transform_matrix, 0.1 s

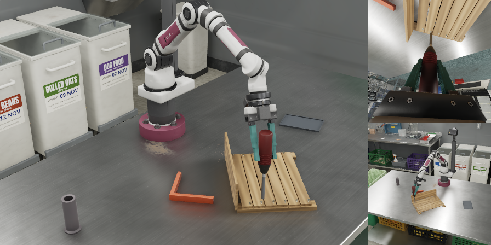R 565 -164 180, 37 -28 -89, 59 81 0, 37. Camera 1293 -1259 952, -61 65 -45, 74 67 -3
matrix: -0.715 0.593 0.370 0.565 0.525 0.806 -0.276 -0.164 -0.462 -0.003 -0.887 0.180; gripper: 0.037

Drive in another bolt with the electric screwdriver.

matrix: -0.715 0.592 0.371 0.563 0.524 0.806 -0.276 -0.164 -0.462 -0.003 -0.887 0.178; gripper: 0.000
